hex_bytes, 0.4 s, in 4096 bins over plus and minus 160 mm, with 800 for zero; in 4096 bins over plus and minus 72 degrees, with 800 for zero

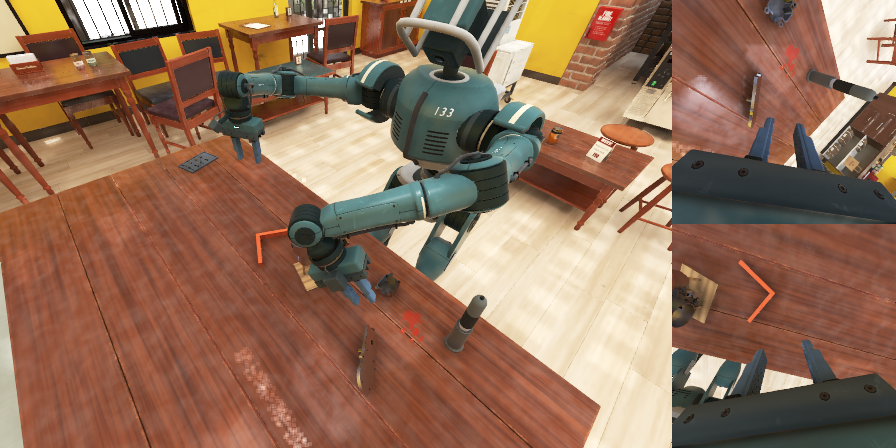R -259 489 791, 0 100 0, -94 0 33, 50. L 59 547 344, 52 84 -17, 82 -54 -16, 28. Base. Camera 766, 0 70 72, 100 -1 0

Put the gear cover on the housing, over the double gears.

8008008008008008008B281F668A77800800800BEC800800800
